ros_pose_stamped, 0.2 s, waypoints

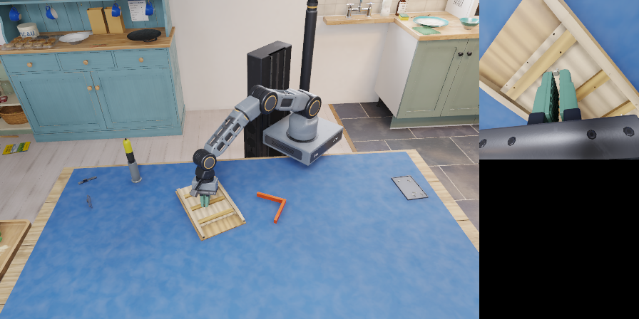R 43 -631 89, 13 -21 -97, -81 -59 2, 6. Base. Camera 861 -1249 1085, -56 56 -61, 72 69 -3
pose: {position: {x: 0.0427, y: -0.6305, z: 0.0894}, orientation: {x: 0.884, y: -0.450, z: 0.107, w: 0.063}}
gripper: {position: 0.0062}
base: {forward: 0.0000, left: 0.0000, turn_left: 0.000}

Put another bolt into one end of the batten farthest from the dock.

pose: {position: {x: 0.0391, y: -0.6341, z: 0.0803}, orientation: {x: 0.883, y: -0.452, z: 0.109, w: 0.064}}
gripper: {position: 0.0002}
base: {forward: 0.0002, left: 0.0000, turn_left: -0.001}
